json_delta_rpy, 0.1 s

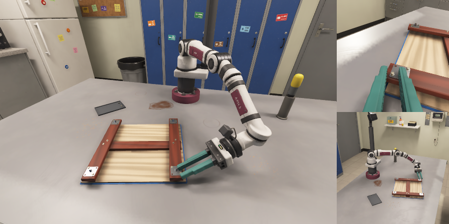R 568 105 45, 48 -80 -36, -86 -52 0, 19. Camera 867 158 434, -81 -26 -52, -29 96 -2

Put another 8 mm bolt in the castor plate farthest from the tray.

{"arm": {"grip": 0.22}}
